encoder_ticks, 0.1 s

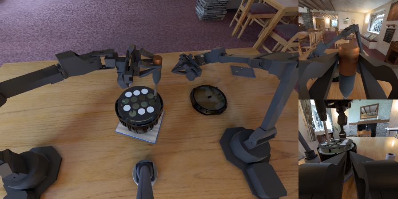R joints 14 22 101 84 93 57, 393 -176 208, -35 93 -6, 94 35 -2, 5. L joints 56 11 86 93 41 83, 267 -73 364, -11 -99 -6, -99 11 0, 31. Head -6 54. Camera -87 -8 659, 59 -6 -81, -10 -99 0
2211,2295,3203,3001,3111,2701,5,2685,2169,3029,3107,2509,2993,31,1980,2662

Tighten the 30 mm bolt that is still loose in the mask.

2211,2295,3203,3001,3111,2701,5,2687,2169,3038,3117,2509,2978,26,1980,2662
